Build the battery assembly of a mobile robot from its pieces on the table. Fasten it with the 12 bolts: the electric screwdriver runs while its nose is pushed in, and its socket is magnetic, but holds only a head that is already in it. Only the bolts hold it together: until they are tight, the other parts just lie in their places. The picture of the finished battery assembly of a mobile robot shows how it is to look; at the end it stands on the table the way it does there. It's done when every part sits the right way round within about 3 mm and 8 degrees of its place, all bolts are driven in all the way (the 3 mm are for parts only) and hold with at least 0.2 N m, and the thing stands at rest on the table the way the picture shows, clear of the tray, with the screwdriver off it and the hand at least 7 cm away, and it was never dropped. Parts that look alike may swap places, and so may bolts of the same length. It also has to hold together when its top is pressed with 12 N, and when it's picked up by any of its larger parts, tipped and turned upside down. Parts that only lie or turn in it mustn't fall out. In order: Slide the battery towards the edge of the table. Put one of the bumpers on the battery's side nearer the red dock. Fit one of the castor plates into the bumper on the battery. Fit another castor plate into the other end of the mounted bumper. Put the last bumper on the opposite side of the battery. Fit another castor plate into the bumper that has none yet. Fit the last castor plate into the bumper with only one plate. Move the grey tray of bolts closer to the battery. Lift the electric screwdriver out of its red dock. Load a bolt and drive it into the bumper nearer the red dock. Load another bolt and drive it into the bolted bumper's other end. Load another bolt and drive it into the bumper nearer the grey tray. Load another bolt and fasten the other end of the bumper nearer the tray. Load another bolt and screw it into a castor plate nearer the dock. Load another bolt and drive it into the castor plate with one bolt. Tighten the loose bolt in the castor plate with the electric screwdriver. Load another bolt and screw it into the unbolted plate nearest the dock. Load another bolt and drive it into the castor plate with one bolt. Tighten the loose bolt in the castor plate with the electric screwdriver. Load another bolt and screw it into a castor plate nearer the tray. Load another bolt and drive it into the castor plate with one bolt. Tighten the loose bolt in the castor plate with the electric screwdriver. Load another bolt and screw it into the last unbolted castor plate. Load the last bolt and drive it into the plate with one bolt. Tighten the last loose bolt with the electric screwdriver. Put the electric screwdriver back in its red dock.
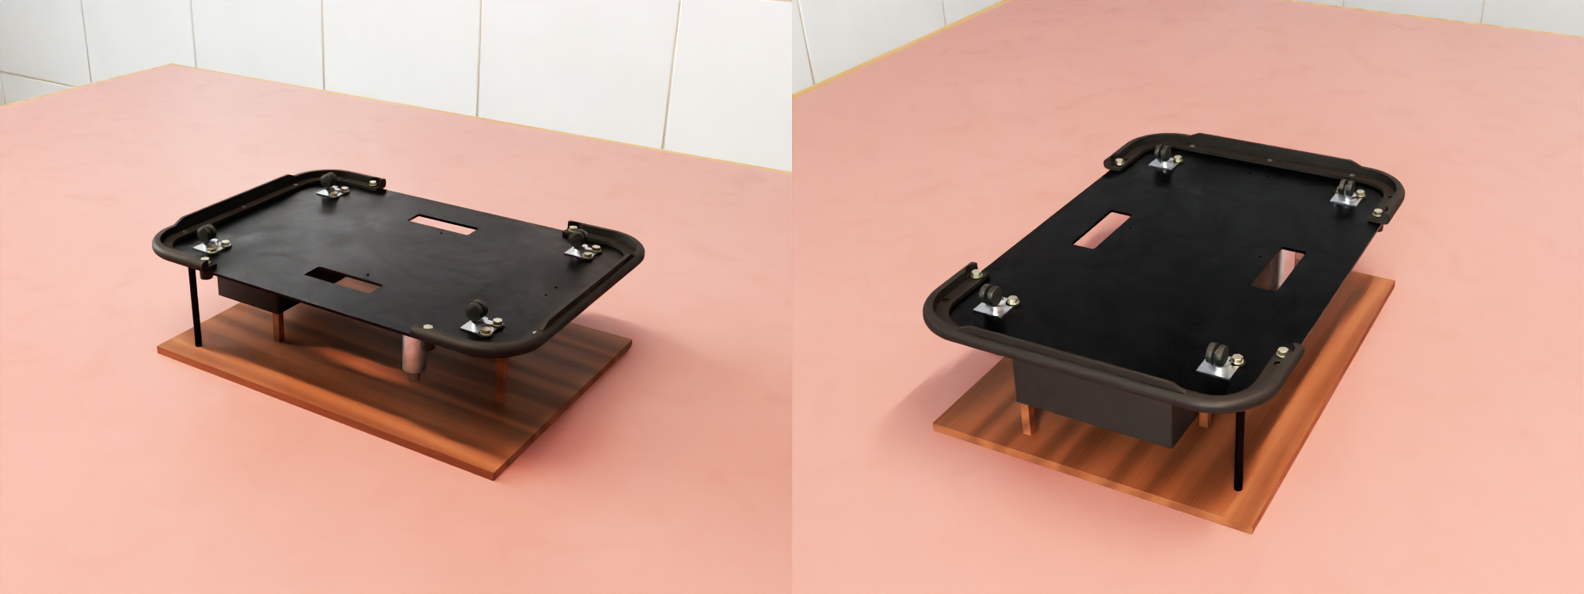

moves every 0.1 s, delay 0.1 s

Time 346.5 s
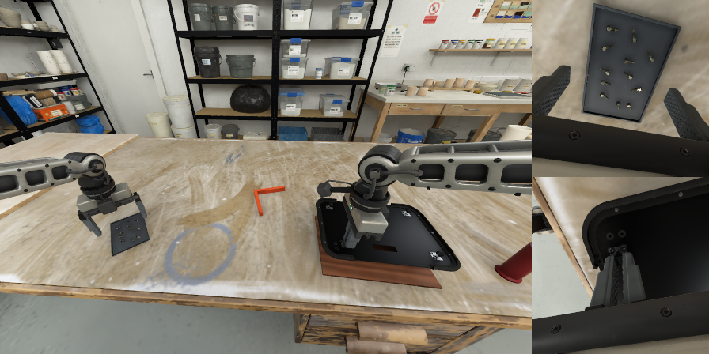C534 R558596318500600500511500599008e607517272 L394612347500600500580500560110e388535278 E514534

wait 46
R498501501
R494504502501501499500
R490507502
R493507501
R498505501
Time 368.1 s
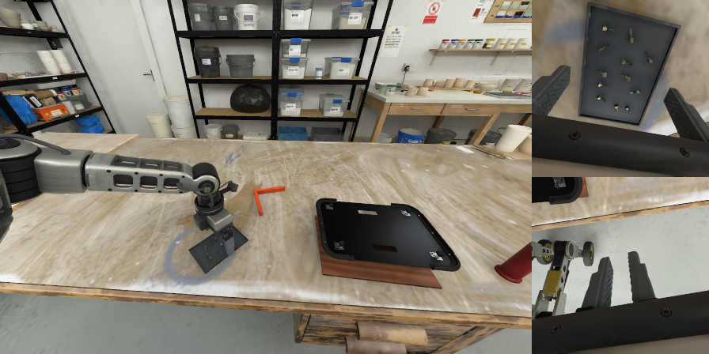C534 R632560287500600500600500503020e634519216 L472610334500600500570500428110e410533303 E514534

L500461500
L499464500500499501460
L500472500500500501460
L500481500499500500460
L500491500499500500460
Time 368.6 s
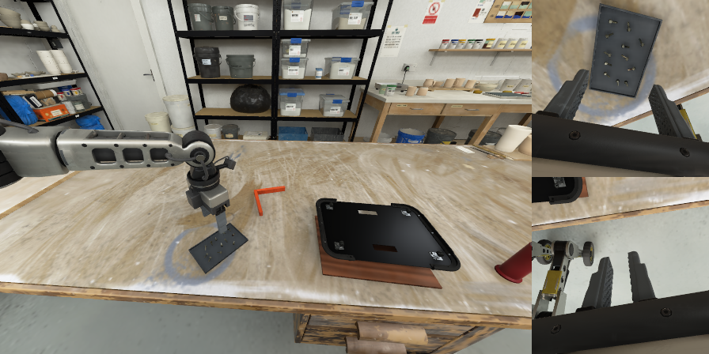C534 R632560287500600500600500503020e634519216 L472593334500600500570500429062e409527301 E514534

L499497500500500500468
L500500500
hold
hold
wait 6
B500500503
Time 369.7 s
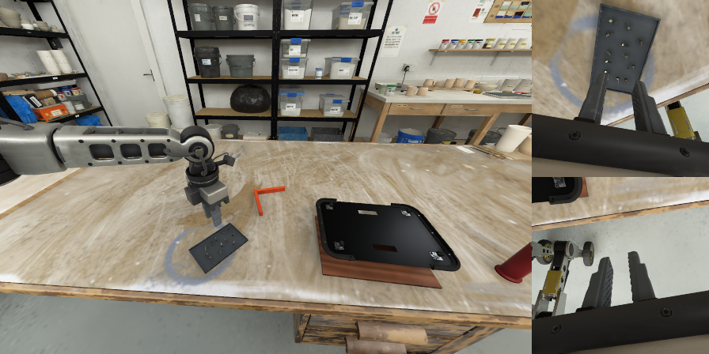C534 R632560287500600500600500503020e634519216 L472592334500600500570500429030e408527301 E514534

R497500505500499500500 L495500499500499500500 B500500515
R491500515500497500500 L486500496500496500500 B500500533
R484499526500494500500 L476500493500494500500 B500500549
R482499528500493500500 L474501492500494500500 B500500557
R486500521501495500500 L480501493500495500500 B500500557
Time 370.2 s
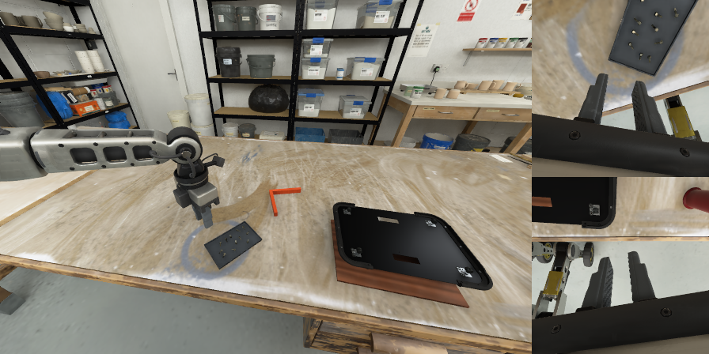C534 R626560296500600499599500511020e633514225 L463592331500600500575500434030e402528295 E514534

B500500548
R504500494500501500500 L505499501500501500500 B500500533
R513500481500505500500 L518499506500505500500 B500500514
R518501473501507500500 L526500508500507500500e521494519
R516501474500506500500 L525500507500506501500
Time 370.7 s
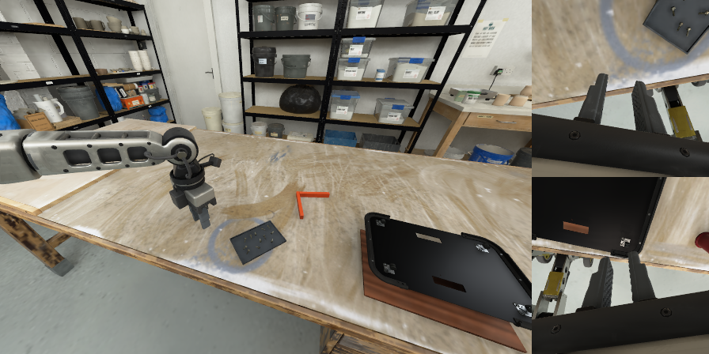C534 R629561291500600500600500506020e634517220 L468593333500600500573500431030e405528298 E514534

R510500484500503500500 L515500505
R504500493 L506500503500501500500
R501499497500501500500 L502500501500501499500
hold
L500500500
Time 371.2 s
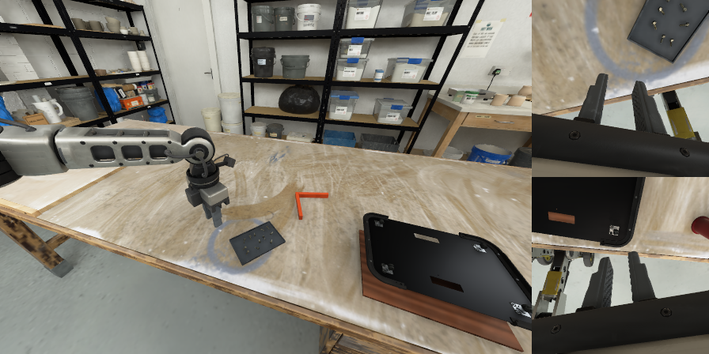C534 R632561287500600500600500503020e635520216 L472593334500600500570500429030e409527301 E514534

hold
hold
L500500500
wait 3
E488500
E462501
E429502
E403503
E394503
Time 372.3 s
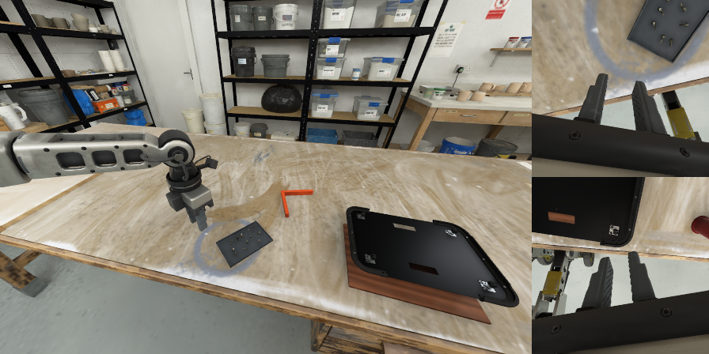C534 R619561309500600500598500521020e634520240 L453593326500600500582500443030e396527282 E503534

E405503
E434502
hold
hold
hold
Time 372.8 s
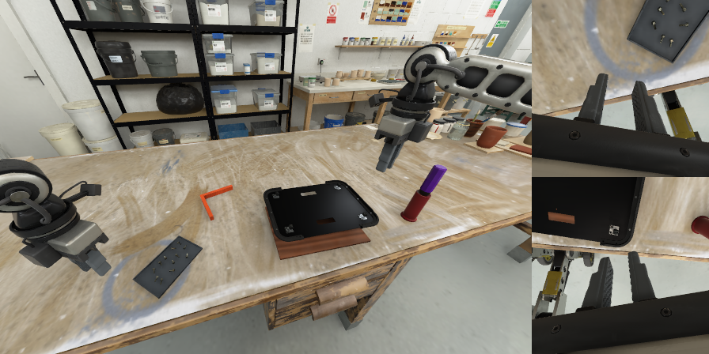C535 R578561346500600500582500558020e619519288 L418593297500600500598500479030e384527234 E480535

hold
hold
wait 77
R501500500500500500536 L500500500500500500485
R510501503 L502502501500504500500
R522502508 L506505503500509500500
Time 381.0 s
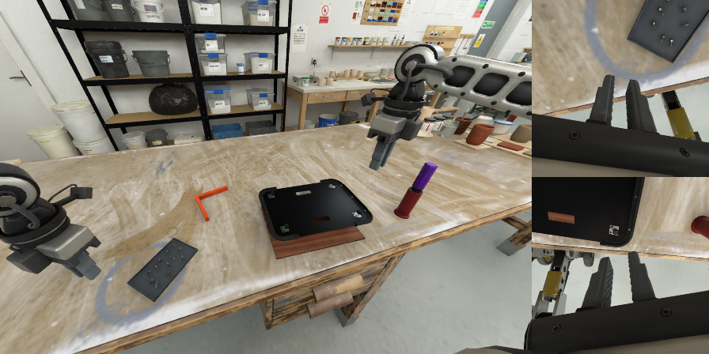C535 R578561347500600500581500558049e619520289 L418593296500600500598500478015e384527234 E480535

R534503512 L509507505500513500500
R542503514 L510509507500516500500
R545504515 L511510507500517500500
R545504515 L511511507500517500500
R546504515 L511511506500517500500
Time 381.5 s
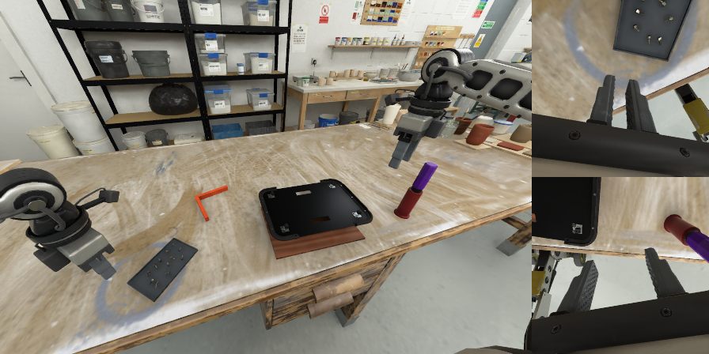C535 R600562355499600500581501558056e621523287 L423598300500600500587500451015e386529240 E480535

R546504516 L511510506500517500500
R545504516e494493507 L512510507500517500500
R544503515 L511510507500518500500
R538502513 L511510506501518500500
R531502511 L511510506501517500500
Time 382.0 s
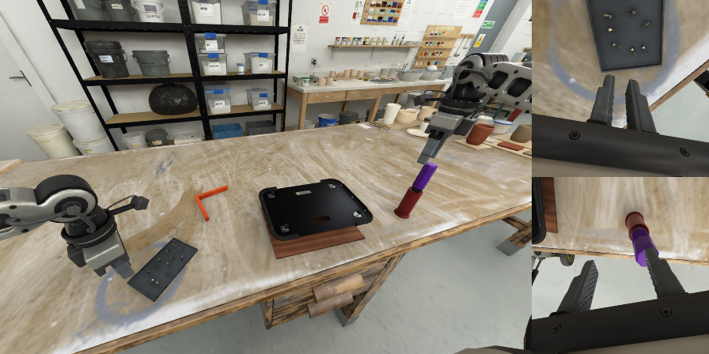C535 R624564362499600500581501558056e617521292 L430604303499600500566501425015e389532246 E480535

R519500508 L512510506500517500500
R507500504 L511510507500517500500e508501513
L510510506500517500500
R500500500500501500500 L511510506500517500500
L511510507500517500500
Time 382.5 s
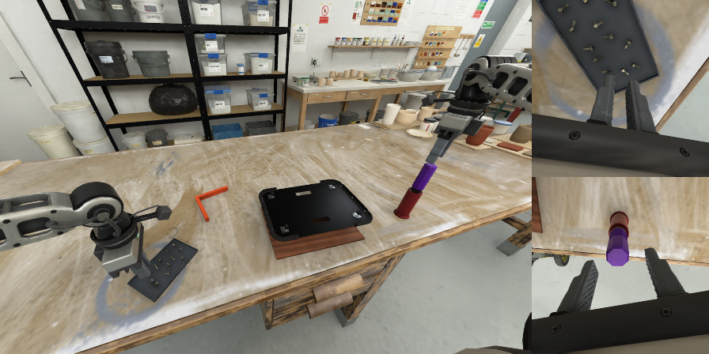C535 R629565364499600500582500558056e615520294 L436610307499600500538500408015e393534253 E480535

L511510507500517500500
L510509505500515500500
L508507504500512500500
L505504503500507500500
hold
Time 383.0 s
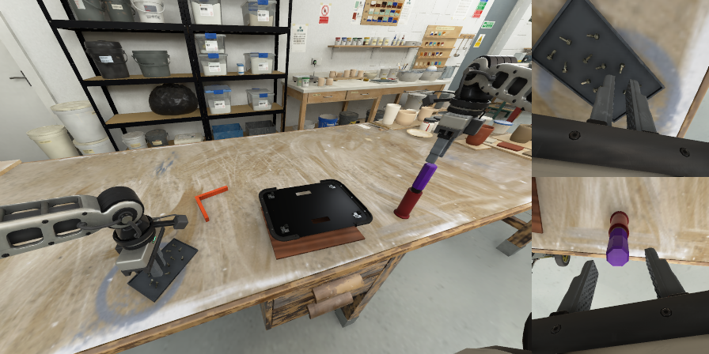C535 R629565364499600500582500558056e615520294 L441614309499600500514500401015e396537257 E480535

hold
hold
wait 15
L500501500500500500494
L500507500500499499500
L500514500500498499500
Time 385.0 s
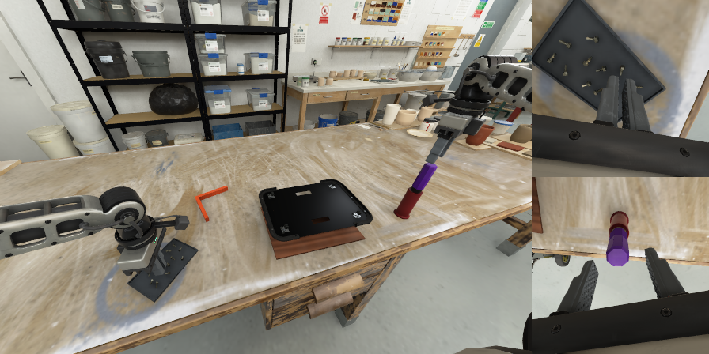C535 R629565364499600500582500558056e615520294 L441615309500600500515500401008e396537257 E480535

L499516500500498500500
L500512501
L500507500
L500503500
L500502500
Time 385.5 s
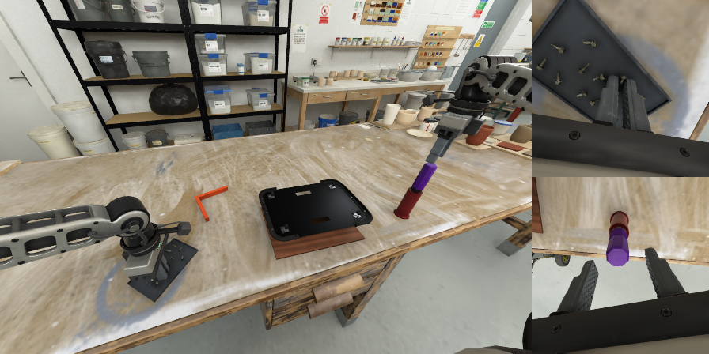C535 R629565364499600500582500558056e615520294 L440620310500600500517500401008e397540258 E480535

hold
hold
hold
hold
hold
hold
hold
hold
hold
hold
hold
hold
hold
L500501500
hold
L500501500500501500493
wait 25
R500501500500500500488
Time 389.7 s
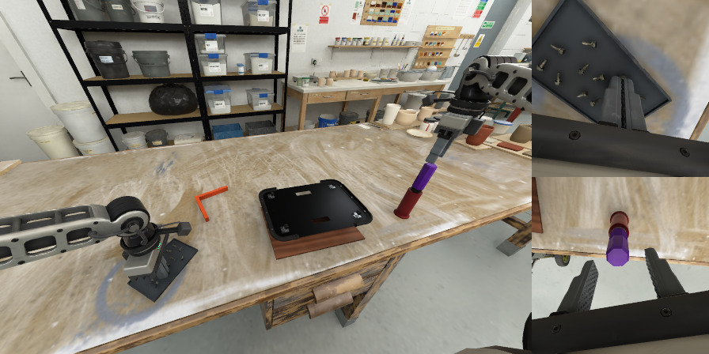C535 R629565364499600500582500558056e615520294 L441620310500600500516500401002e397540258 E480535

R500507500500504500500
R500514499500509500500
R499520498500512500500
R499523498500514500500
R499527498500511500500
